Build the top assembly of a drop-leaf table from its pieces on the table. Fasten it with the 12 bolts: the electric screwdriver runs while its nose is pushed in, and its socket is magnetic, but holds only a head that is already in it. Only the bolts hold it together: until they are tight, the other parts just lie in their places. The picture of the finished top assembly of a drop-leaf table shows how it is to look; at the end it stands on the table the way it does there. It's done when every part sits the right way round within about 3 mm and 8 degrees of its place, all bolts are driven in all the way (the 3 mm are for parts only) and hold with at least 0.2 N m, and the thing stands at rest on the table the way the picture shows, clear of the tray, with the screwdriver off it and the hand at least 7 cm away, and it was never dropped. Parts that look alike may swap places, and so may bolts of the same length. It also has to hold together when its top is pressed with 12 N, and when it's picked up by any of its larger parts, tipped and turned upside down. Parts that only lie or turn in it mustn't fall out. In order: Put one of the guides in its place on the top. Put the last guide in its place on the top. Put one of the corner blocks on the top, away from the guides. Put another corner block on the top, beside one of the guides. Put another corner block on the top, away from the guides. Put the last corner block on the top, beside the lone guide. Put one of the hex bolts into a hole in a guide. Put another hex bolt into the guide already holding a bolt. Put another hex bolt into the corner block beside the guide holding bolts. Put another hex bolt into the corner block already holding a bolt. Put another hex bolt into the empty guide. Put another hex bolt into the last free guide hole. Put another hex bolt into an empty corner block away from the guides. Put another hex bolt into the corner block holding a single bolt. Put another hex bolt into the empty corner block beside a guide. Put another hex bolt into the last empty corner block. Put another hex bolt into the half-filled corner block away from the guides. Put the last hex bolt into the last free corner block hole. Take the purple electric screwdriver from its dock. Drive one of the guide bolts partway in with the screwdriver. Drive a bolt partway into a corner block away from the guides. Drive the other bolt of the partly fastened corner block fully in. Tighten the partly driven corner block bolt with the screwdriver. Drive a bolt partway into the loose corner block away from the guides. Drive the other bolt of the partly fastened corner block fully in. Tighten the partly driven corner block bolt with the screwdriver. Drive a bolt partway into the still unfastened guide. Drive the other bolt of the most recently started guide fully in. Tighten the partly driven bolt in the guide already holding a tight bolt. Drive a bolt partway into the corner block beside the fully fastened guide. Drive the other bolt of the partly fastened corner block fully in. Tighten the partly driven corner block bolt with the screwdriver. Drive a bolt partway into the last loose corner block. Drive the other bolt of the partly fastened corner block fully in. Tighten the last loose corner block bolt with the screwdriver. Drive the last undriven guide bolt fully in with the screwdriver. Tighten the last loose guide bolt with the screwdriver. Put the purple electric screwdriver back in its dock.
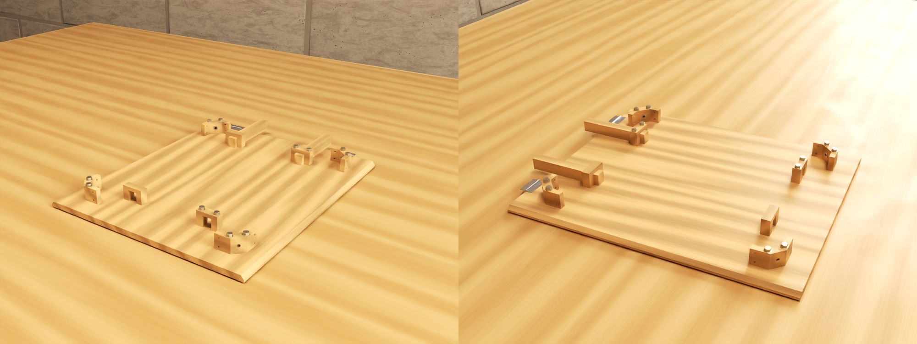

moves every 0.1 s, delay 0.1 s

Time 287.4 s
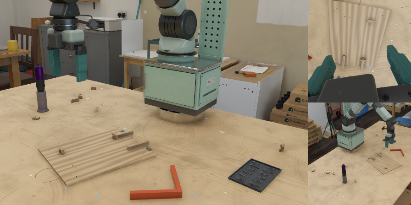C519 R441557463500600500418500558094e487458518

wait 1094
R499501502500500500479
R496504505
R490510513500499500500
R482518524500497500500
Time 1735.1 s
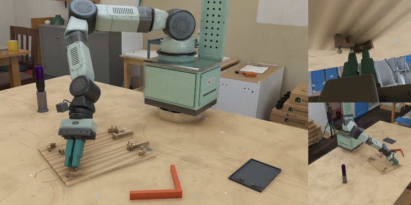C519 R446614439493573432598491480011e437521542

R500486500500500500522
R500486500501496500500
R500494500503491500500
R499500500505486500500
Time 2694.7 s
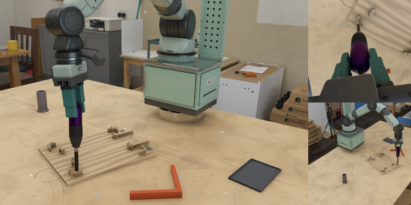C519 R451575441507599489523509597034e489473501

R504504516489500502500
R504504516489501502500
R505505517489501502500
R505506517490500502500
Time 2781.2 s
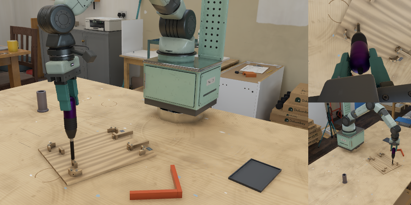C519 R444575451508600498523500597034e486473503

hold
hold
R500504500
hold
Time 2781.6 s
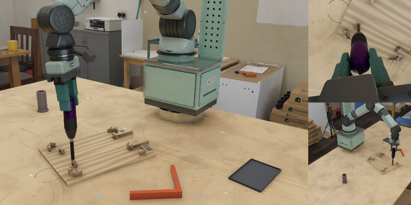C519 R444575451509600498523499597034e486473503

hold
hold
hold
hold
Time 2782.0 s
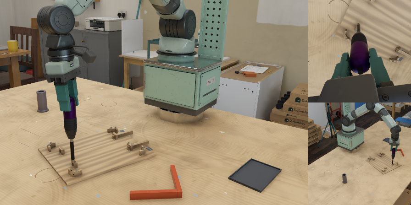C519 R444575451509600498523499597034e486473503

hold
hold
hold
R501504501
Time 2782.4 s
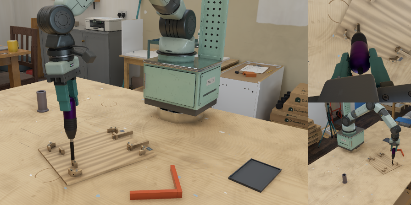C519 R444575451509600499523499597034e486473503

hold
hold
R500504500
hold
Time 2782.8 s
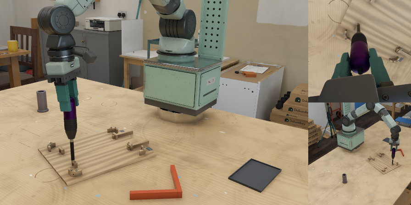C519 R444575451508600498523500597034e486473503

hold
hold
R500504500
R500504500
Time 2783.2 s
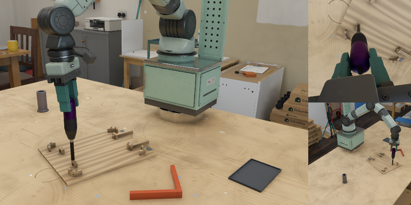C519 R444576451508600498523500597034e486473503

hold
hold
hold
R501504500
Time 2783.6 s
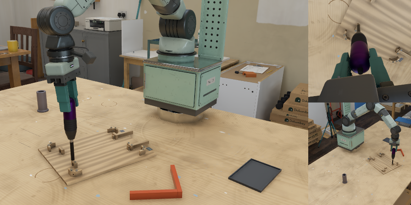C519 R444576451509600499523499597034e485473503

hold
hold
hold
R501505501
hold
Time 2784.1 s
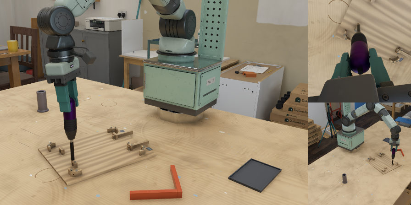C519 R444576451509600499523499597034e486473503

R501504500
hold
hold
hold
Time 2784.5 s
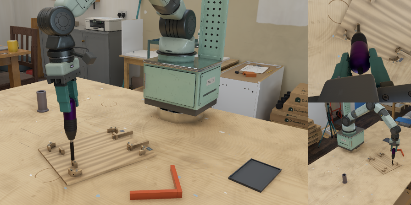C519 R444576451508600499523499597034e486473503

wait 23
R501502503499500500500
R502499506497500501500
R502499509494500501500
R503501512492500502500
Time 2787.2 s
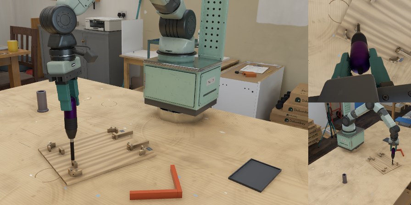C519 R444575453507600495523503597034e486471504

R503502514491500502500
R504503516490500502500
R504504517489500502500
R504504517489500502500
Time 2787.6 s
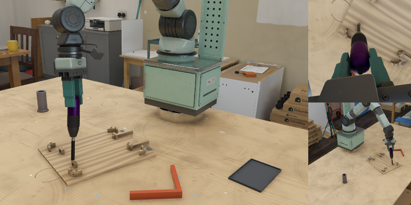C519 R446576459504598480523518596034e485464512

R504505517489500502500
R505506516490500502500
R505506515491500502500
R504506514491500501500
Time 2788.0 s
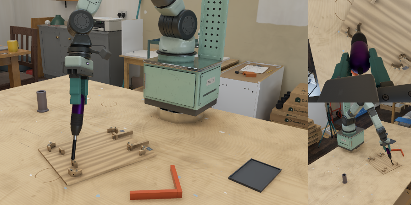C519 R447577465500593464521535591034e479459525

R503505512492500501500
R502504509495500500500
R502501505498500500500
R501497502
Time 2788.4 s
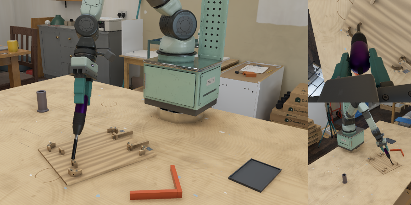C519 R448579469497589454521545587034e470459538

R500491495504499499500
R497484487509499498500
R494483492509500498500
R490487505506501499500
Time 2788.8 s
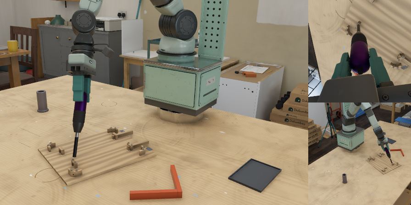C519 R448575467501592462521537590034e476457532

R483492523503501500500
R478492533503500500500
R473491540503500499500
R474490540504500499500e493496520
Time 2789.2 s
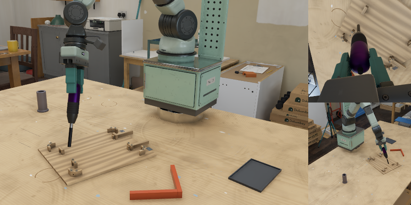C519 R441571477501595467522532592034e480455532

R473490541504500499500
R474491541504500499500
R474492541504500499500
R473491542504500500500
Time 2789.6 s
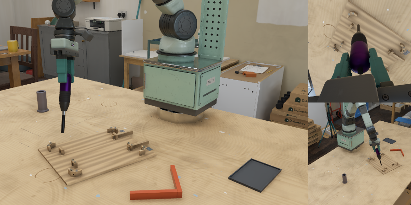C519 R430568494503596473523526594034e477453540

R473491540504500500500
R474492540504500499500
R474492540504500499500
R474492541504500499500
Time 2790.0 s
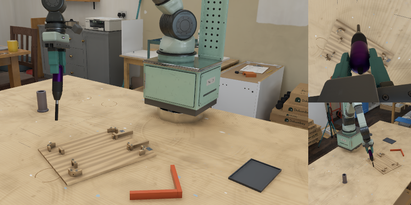C519 R420565511504598479523520595034e475453545

R475492540504500499500
R474492541504500499500
R474492540504500500500
R473492541504500500500
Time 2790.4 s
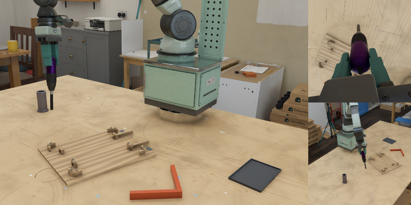C519 R409562528506599484523514596034e471455550

R475493540504500499500
R474493540504500499500
R473493540504500499500
R473492539504500500500
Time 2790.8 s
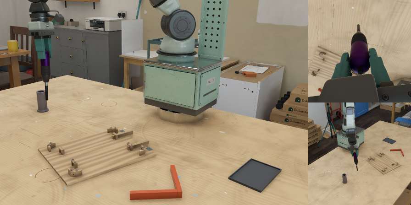C519 R399559545507599490523508597034e465459554

R474493541504500500500
R474493541504500499500
R477494536503500499500
R481494528503500500500
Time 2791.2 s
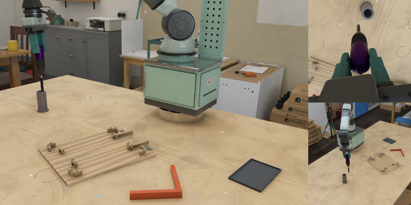C519 R388556561509600496523502597034e459464559

R487496519502500500500
R492497511
R497499506
R499498502
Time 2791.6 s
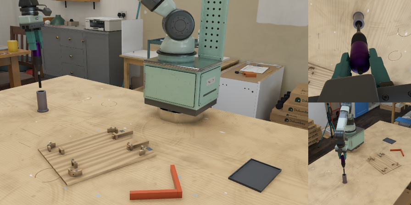C519 R383555569509600498523500597034e454469562

hold
hold
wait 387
R500501500
R501506500
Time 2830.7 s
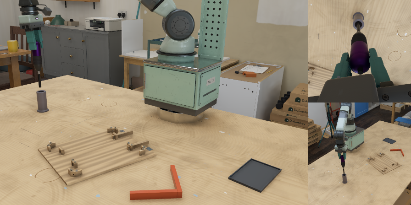C519 R383555569509600498523500597034e454469562

R503516499
R502533499
R501544500
R501543501
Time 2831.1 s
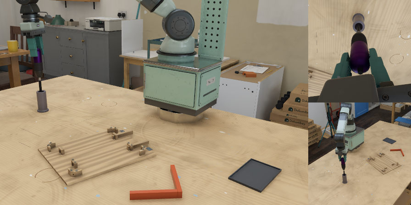C519 R384565568509600498523500597034e453470562

R500530501
R500518500
R500510500
R500504500
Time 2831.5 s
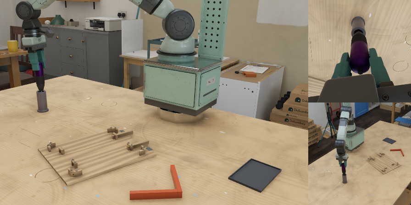C519 R384576569509600498523500597034e449476562

hold
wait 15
R499499500
hold
hold
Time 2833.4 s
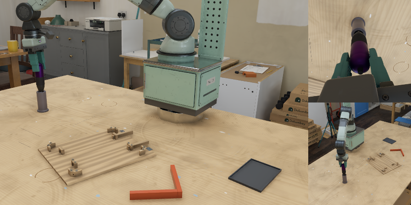C519 R384577569509600498523500597034e448477562

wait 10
R500500501
R500501501
R500502500
R500502499
R500502500
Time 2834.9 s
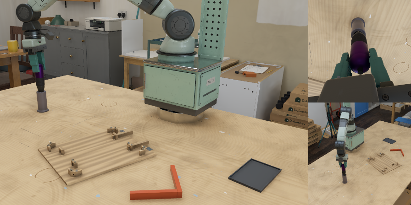C519 R384578569509600498523500597034e448477562

R500502500
R500502500
R500502500
R500502500
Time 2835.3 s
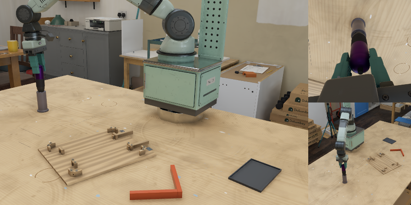C519 R384579569509600498523500597034e448478562

R500502500
R500502501
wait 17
R500502500501500500526
R500501500
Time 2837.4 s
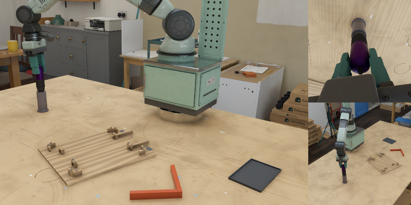C519 R384580569509600497523501597034e447479563

R500500500
hold
hold
hold
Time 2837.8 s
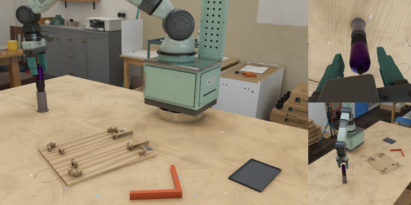C519 R384580569509600498523500597060e447479562

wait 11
R500499500
R500496500
R500490500
R500479500
R500469500
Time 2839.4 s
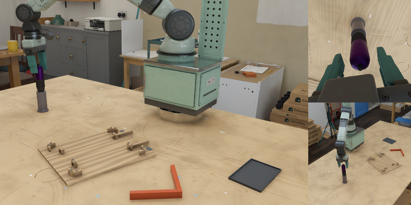C519 R384577569509600498523500597060e448478562

R500469501
R500474501
R500483500
R500490500
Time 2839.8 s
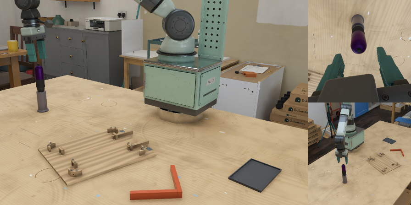C519 R384565569509600498523500597060e452472562

R500496500
hold
hold
hold
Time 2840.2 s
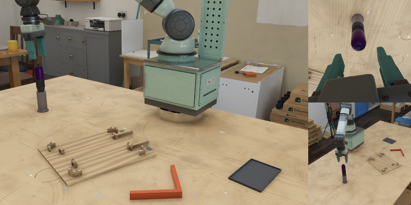C519 R384564569509600498523500597060e452471562

hold
hold
hold
hold
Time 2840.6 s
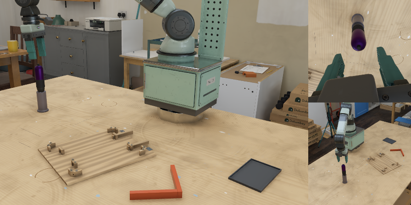C519 R384564569509600498523500597060e452471562

hold
hold
hold
hold
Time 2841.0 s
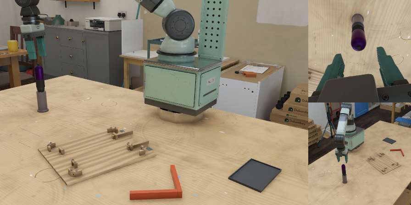C519 R384564569509600498523500597060e452471562

done
